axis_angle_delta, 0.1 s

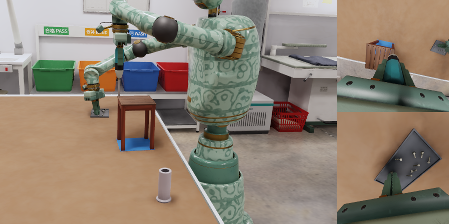R 576 -278 17, -12 12 -99, -69 -72 0, 2. L 492 97 349, 0 -1 -100, 2 -100 1, 34. Base. Camera 620 1620 588, -21 -94 -28, -98 21 5

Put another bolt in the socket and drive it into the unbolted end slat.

right position: 0.0 0.0 -0.2; rotation: -0.83 0.48 -0.27 0.1; gripper: 0.0
left position: 0.0 0.1 -0.3; rotation: 0.86 0.50 -0.09 0.5; gripper: 0.0
base: 0.0 0.0 0.0
